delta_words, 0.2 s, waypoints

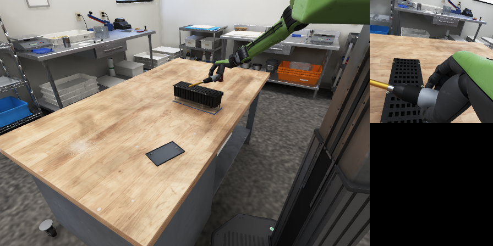R 164 424 1149, -43 90 -7, -49 -17 86, 27, tips 15 24 124, 23 67 125, 6 66 125, -10 43 55. Base. Camera 606, 0 54 84, 100 0 0

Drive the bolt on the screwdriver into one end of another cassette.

R left 16 up 3 near 9 ccw 1 close 15t502519496i499490498m500492498r500500500
